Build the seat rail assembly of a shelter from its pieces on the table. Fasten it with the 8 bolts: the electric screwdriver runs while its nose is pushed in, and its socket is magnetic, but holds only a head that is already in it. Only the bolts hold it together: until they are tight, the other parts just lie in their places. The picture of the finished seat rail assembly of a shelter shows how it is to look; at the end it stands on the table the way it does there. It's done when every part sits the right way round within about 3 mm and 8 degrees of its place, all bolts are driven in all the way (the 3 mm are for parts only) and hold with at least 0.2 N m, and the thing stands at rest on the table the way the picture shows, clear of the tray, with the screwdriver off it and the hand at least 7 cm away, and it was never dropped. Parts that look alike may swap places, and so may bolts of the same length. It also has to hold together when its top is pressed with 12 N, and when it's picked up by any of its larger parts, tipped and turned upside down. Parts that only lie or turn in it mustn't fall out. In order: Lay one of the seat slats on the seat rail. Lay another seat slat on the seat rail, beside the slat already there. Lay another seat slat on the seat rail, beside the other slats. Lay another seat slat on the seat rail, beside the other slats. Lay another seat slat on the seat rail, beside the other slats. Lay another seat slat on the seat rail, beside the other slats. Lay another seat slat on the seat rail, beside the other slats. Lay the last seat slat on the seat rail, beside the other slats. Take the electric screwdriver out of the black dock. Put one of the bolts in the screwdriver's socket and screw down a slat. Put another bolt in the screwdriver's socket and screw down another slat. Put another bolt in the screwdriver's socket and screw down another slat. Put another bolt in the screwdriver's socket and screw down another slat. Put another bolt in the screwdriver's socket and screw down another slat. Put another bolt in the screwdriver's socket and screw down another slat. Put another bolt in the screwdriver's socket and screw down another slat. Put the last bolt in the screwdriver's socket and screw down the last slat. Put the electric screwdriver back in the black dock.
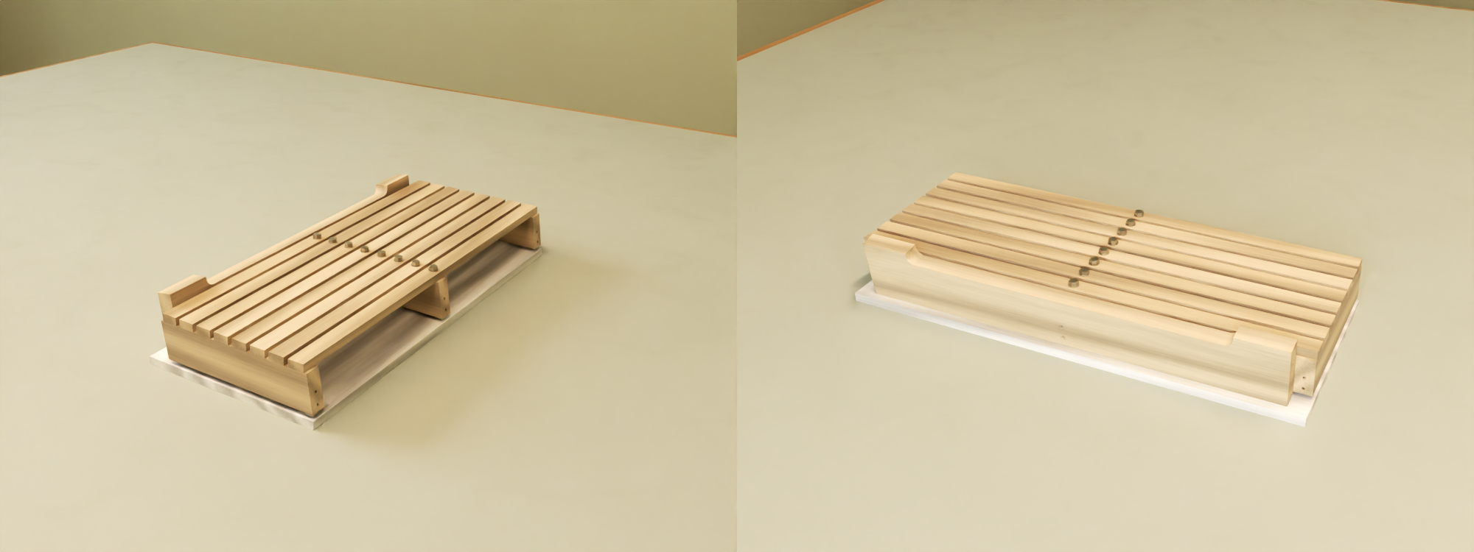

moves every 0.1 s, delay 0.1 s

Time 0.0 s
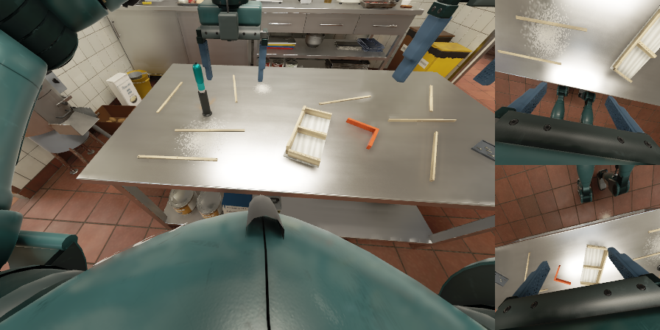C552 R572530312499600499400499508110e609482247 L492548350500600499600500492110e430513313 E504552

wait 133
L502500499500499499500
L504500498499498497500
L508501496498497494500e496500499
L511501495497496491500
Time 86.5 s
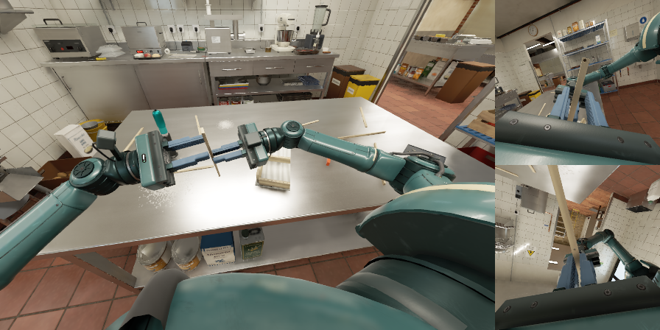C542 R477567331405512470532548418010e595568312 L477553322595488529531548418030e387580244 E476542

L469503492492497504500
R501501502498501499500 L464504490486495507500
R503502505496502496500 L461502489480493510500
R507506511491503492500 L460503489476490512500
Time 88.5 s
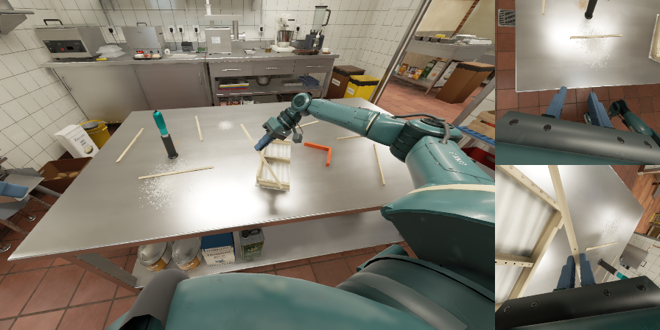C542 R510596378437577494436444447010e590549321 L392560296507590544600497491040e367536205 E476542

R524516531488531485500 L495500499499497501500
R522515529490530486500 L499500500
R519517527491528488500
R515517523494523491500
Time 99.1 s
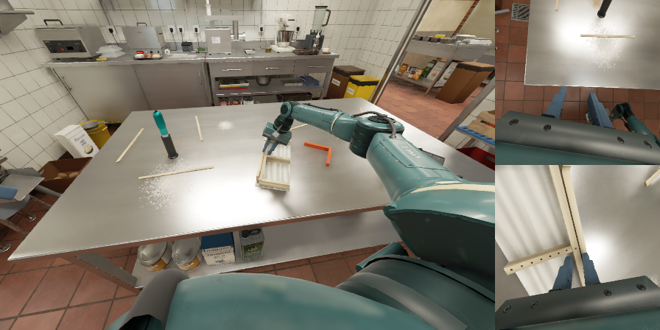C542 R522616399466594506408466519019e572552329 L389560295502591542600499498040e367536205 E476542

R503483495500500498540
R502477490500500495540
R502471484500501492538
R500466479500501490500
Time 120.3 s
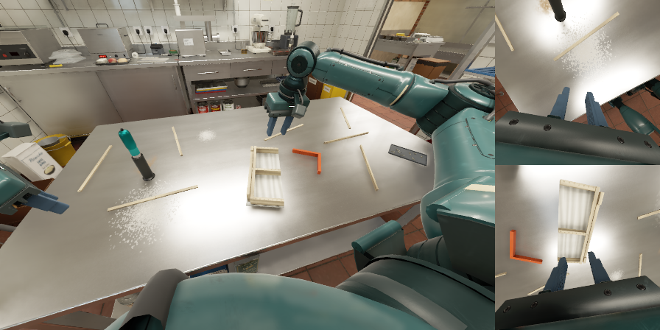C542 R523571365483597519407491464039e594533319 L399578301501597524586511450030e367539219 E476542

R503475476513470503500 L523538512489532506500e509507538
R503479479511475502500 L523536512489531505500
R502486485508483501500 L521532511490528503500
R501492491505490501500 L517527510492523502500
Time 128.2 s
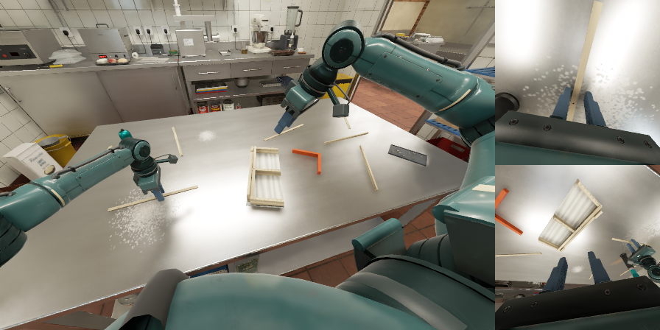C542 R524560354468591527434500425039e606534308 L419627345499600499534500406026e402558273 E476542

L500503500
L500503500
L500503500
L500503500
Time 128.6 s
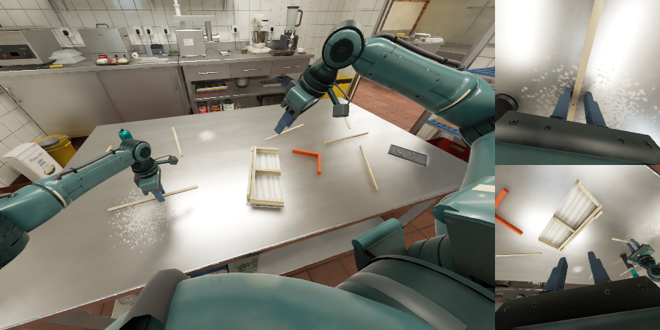C542 R524560354468591527434500425039e606534309 L419628345499600500534500406026e403559273 E476542

L500500500
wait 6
L500499500
L500499500500500500474
L500499500
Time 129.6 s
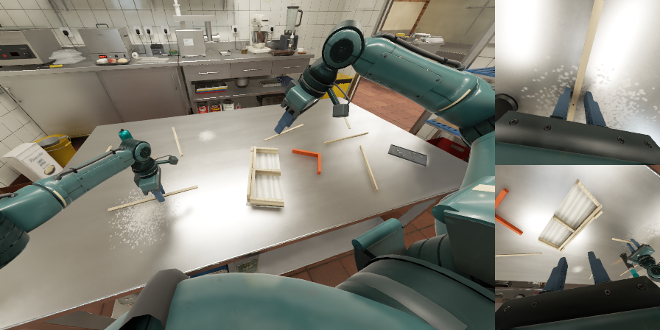C542 R524560354468591527434500425039e606534308 L419628345499600499534500406026e403559273 E476542

hold
hold
hold
hold
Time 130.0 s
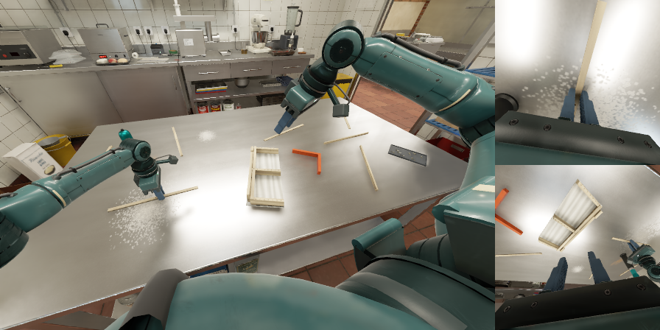C542 R524560354468591527434500425039e606534308 L419628345499600499534500406010e403559273 E476542

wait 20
L500498500
L500495500
L500488500
L500481500
L500475501500499500500
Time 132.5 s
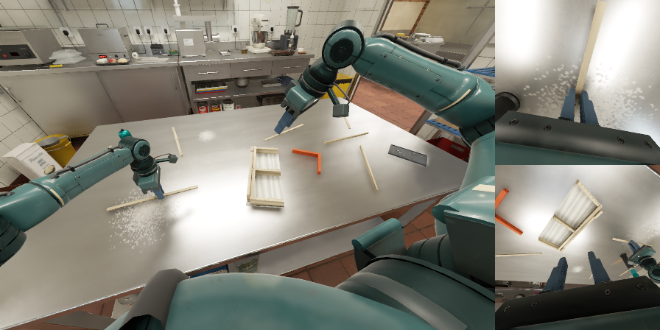C542 R524560354468591527434500425039e606534308 L419625345499600499534500406010e402558272 E476542

L500470500499497500500
L500466499499492501500
L499465499499486503500
L498464499499479504500
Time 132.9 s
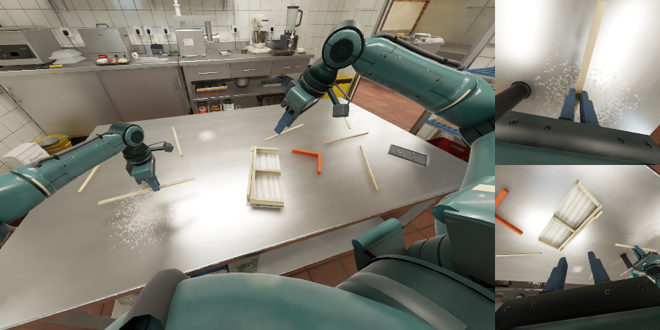C542 R524560354468591527434500425039e606534308 L419613345499600499539499408010e400552272 E476542

L498463498499472505500e502478504
Re500500500 L497463498499468507500
L495464498499467508500
L496466498500467508500e507480505
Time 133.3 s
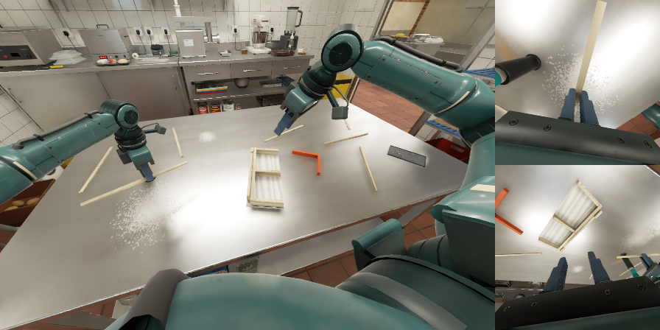C542 R524561354468591527434500425039e606534308 L417598344492600496571503429010e400545274 E476542

Re500499500 L497462499501467508500
L497463498502467509500e509478505
Re499505501 L496464498503467509500
L496461498504467510500e511476503
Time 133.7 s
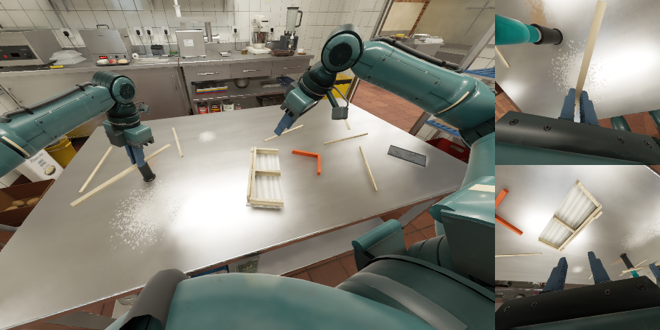C542 R524561354469591527434500425039e606535308 L416584343483598491595513471010e404538276 E476542

L496465497504467510500e513473503
L496463498505469510500e514468502
L496469497505473509500e513474501
L496477498504480507500
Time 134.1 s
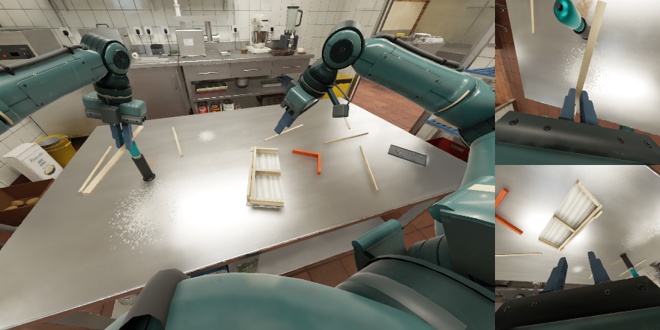C542 R524560354468591527434500425039e606534309 L414566342474596487594528518010e409525277 E476542

L498484500503486504500e508487501
L498492499501492503500
hold
L500500500500500500500
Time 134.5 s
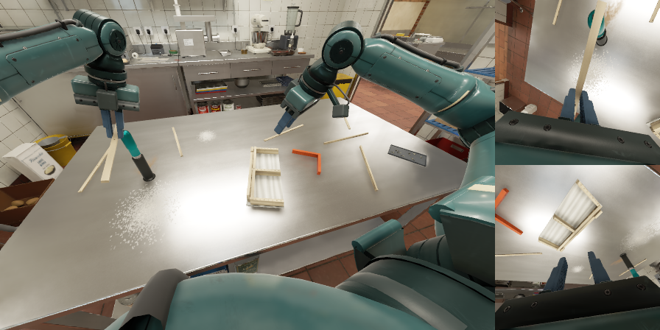C542 R524560354468591527434500425039e606534309 L413559342470594485585533540010e412519277 E476542

hold
hold
hold
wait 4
B500497493
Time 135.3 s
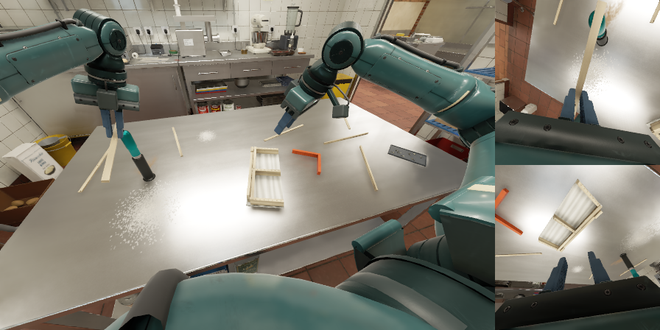C542 R524560354468591527434500425039e606534308 L413559342470594485585533540010e412519277 E476542

B501492481
B501486466
B502480452
B502476441
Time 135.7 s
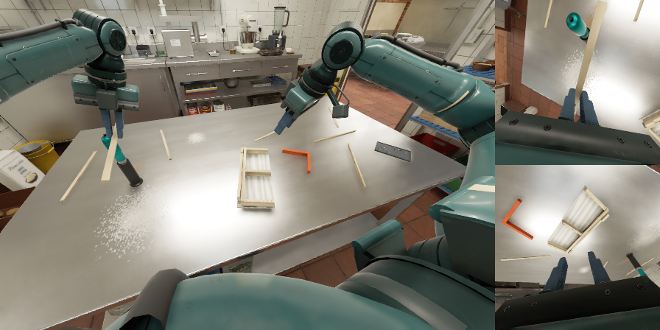C542 R524560354469591527434500425039e604534310 L413559342470594485585533540010e411519275 E476542

B502473432
B501470428
B501469426
B501470427
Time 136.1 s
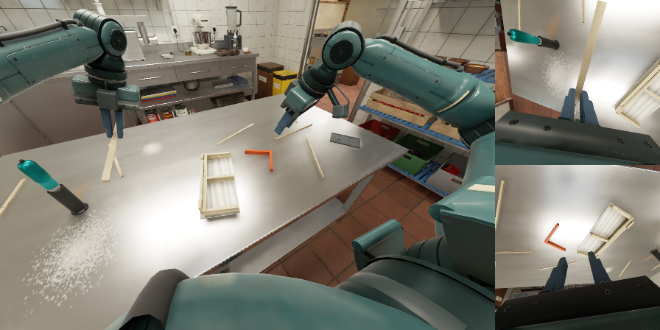C542 R524560354468591527434500425039e602534310 L413559341470594485585533540010e410519274 E476542

B502472431
B502475439
B501480449
B501485462
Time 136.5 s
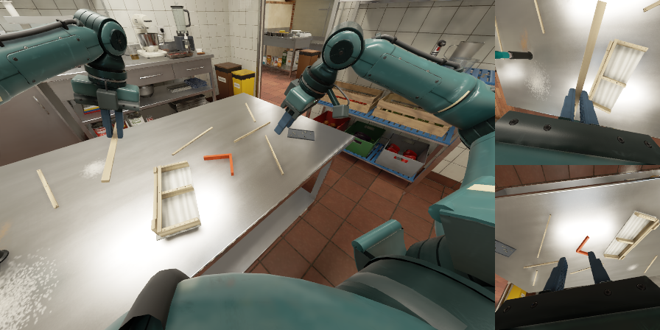C542 R524560354468591527434499425039e603534310 L413559341470594485585534540010e410519275 E476542

B501491476
hold
hold
hold
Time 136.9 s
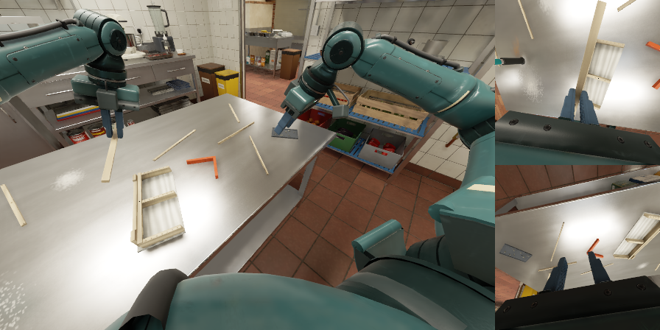C542 R524560354468591527434499425039e606534308 L413559341470594485585534540010e412519277 E476542

hold
hold
hold
hold
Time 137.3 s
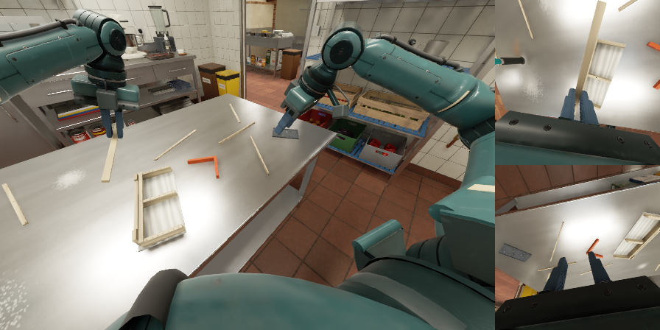C542 R524560354468591527434500425039e606534309 L413559342470594485585533540010e412519277 E476542

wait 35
L500501500
L500506500
L499513499
L499523499
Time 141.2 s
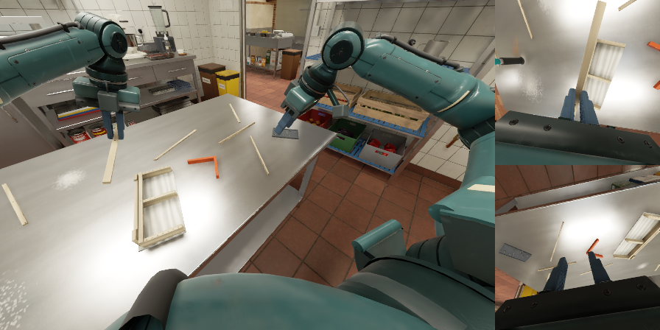C542 R524560354468591527434500425039e606534309 L413561342470594485585533540010e412520277 E476542

L499532499
L499541500
L499545500
L499546500e494520500
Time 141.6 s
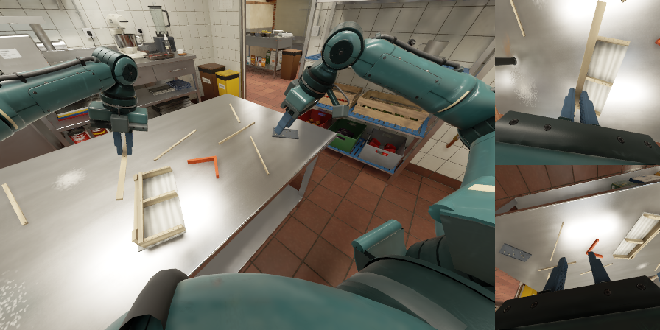C542 R524560354468591527434500425039e606534309 L412575341470594485585534540010e409526277 E476542

L499546500
L499547500
L500547500
L499543499
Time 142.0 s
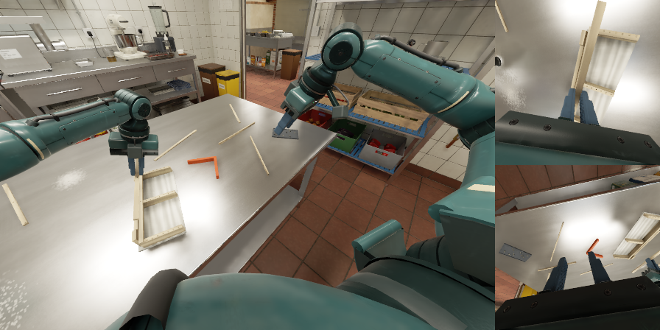C542 R524560354468591527434500425039e606535308 L412596341470594485585534540010e407536278 E476542

L499537498
L498530498
L498522498e500508500
L498513499
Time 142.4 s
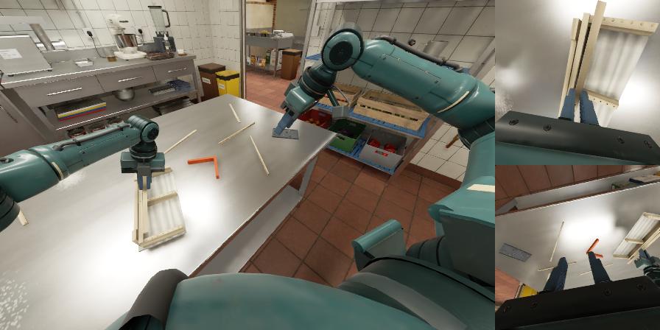C542 R524560354468591527434500425039e606535308 L411611340470594485585533540010e407545278 E476542

L499506500
hold
hold
hold
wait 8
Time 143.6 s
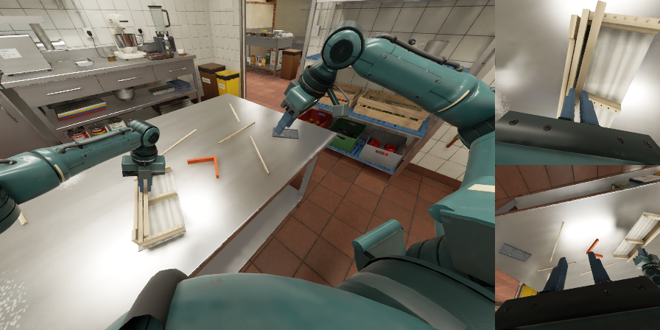C542 R524560354468591527434500425039e606534309 L411612340470594485585533540010e407545278 E476542

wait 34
L499501500
L499503500
L498505500
L497508499500499500500
L496509498
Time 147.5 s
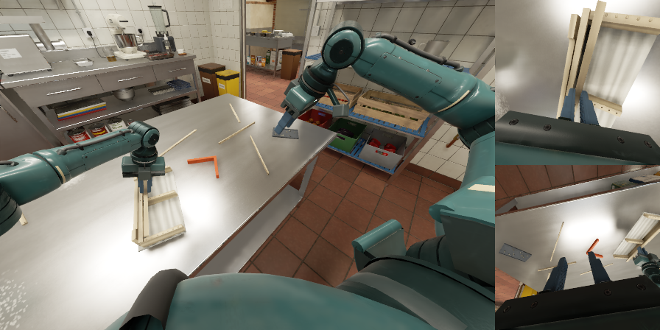C542 R524560354468591527434500425039e606534309 L410614340470594485585533540010e407546278 E476542

L496509498
L498507499
L499505500
L499503500
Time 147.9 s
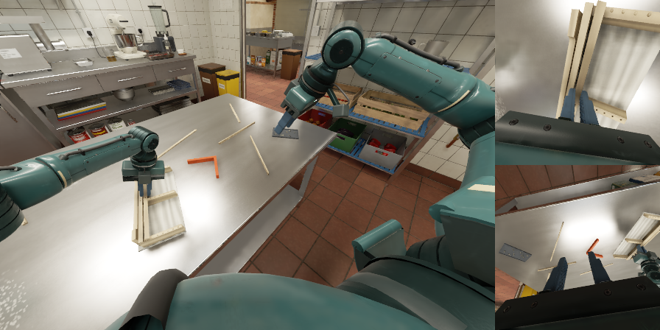C542 R524560354468591527434500425039e606534309 L409617340470594485585533541010e407548277 E476542

L499502500
hold
hold
hold
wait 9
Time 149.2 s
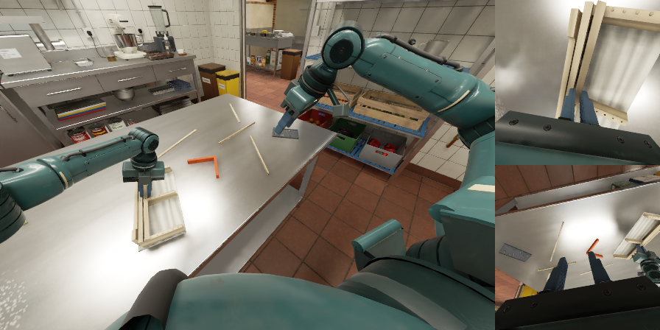C542 R524560354468591527434500425039e606534309 L409618340470594485585533541010e407549277 E476542

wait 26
L500500500500500500515
L500500500500500500509
hold
hold
L501499500
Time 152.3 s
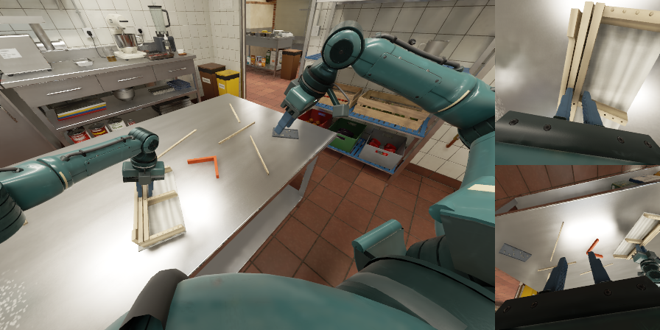C542 R524560354468591527434500425039e606534309 L409618340470594485585533541019e407549277 E476542

L502498501
L503493501
L503488500
L504481496501500498540
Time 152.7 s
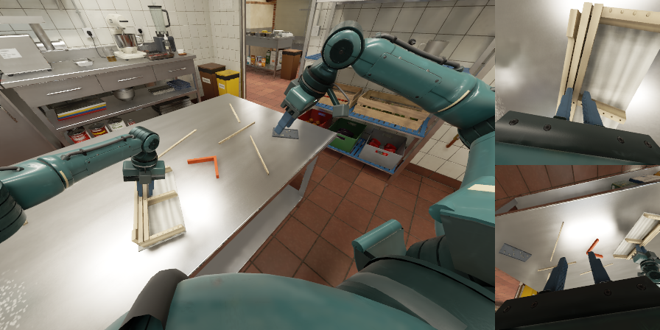C542 R524560354468591527434500425039e606534309 L409617340470594485585533541019e407548277 E476542

L505476491503500495540
L504471485505500493537
L503468478506500492500e464481473
Re500499500 L502466475507500491500
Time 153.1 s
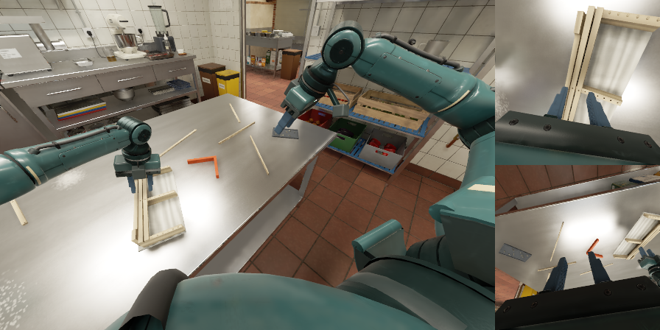C542 R524560354468591527434500425039e606534309 L411607336476596489587527542040e399543273 E476542

L504465473508500489500e465483465
Re499504501 L504468474507501489500
L504469477506501491500
L503476480505500493500
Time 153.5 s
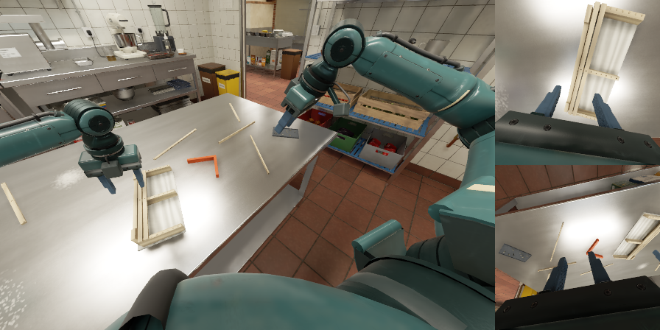C542 R524559354468591527434499425039e606534309 L413592326490599500590509543059e384535258 E476542

L502485486503500495500
L501491493501500497500
L501496497
hold
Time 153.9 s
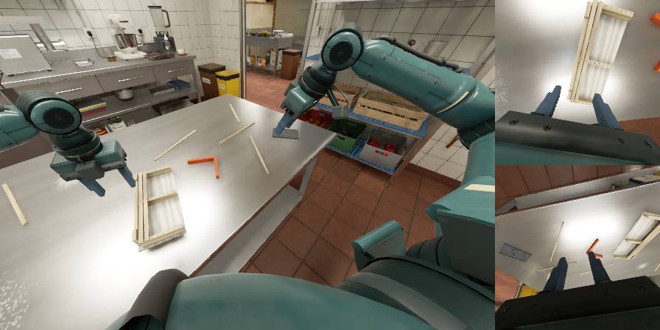C542 R524560354468591527434500425039e606535309 L414586319497600506590500543059e379534251 E476542

hold
hold
hold
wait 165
R501502501499501500490 L498499499501501500481
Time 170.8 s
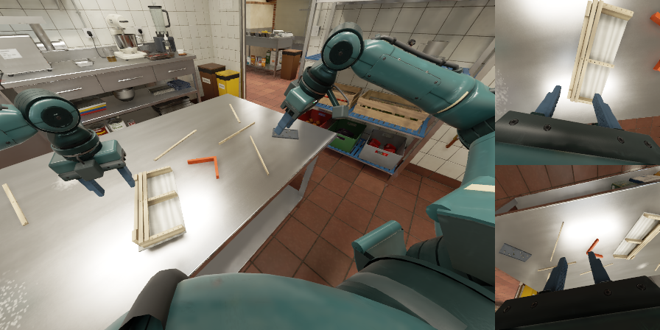C542 R524560354468591527434500425039e606535309 L414586319497600505590500543059e379533251 E476542

R503506504498502499500 L495496496502503500500
R505512509497504499500 L490490491504505500500
R508519516495507498500 L484484485507509500500
R510526522493509497500 L479479480509512500500
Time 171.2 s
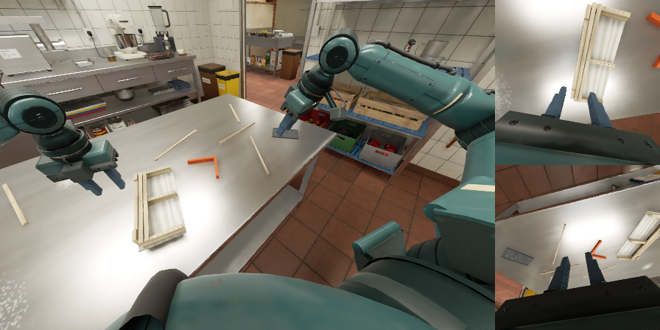C542 R526564357471592525431498428029e606535309 L411583317498599510592498538040e377533247 E476542

R513532528491511496500 L474475475511514501500
R515536531491513495500 L473473473512515502500
R515536531491513495500 L472472471512515503500
R515536531491513495500 L474473472511514503500
